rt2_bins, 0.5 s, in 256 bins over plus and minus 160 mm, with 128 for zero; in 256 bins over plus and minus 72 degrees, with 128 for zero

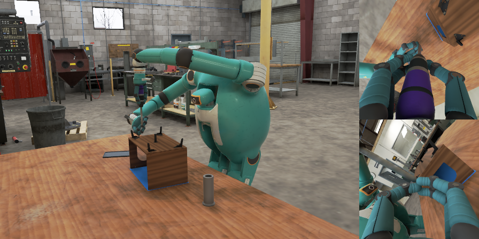R 397 -195 940, 18 98 0, 58 -11 -81, 0, tips 0 -4 129, 12 3 130, -12 4 130. L 403 -201 1077, 1 -4 -100, 77 64 -1, 21, tips 0 20 144, 12 -19 146, -12 -17 146. Base. Camera 1099 1338 1319, -51 -84 -20, -85 52 -3

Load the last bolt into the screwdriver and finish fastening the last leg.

0 128 128 128 128 128 128 255 128 128 128 128 128 128 128 128 128 128 128 130 128 128 128 244 128 128 128 128 128 128 128 128 128 128 128 128
